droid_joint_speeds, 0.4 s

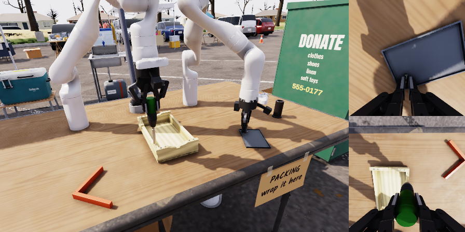R joints 63 43 62 79 -39 82 -1, 497 -57 224, -4 2 -100, 0 -100 -2, 32. L joints 27 51 52 108 -53 49 12, 503 372 28, 0 1 -100, 65 -76 -1, 7. Camera 1073 -218 460, -83 35 -43, 41 91 -4

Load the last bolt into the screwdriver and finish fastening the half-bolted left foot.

[0.02, 0.01, 0.00, 0.02, 0.01, -0.02, 0.00, 0.99, 0.00, 0.00, 0.00, 0.00, 0.00, 0.00, 0.01, 0.90]
